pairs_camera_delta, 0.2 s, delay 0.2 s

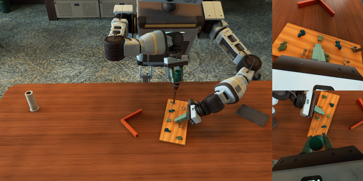R 214 -56 1213, 12 96 25, -96 18 -22, 33. L 212 153 1198, -75 44 49, 15 -61 78, 0. Base. Camera 893, 0 -78 -63

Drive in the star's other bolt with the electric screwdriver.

R: position x=+0 y=+4 z=+2 rotation rx=+0.4 ry=-0.1 rz=+0.0 grip=-33 | L: position x=+1 y=+9 z=+10 rotation rx=+0.5 ry=+0.9 rz=-1.0 | base forward=+0 left=+0 turn_left=+0.0
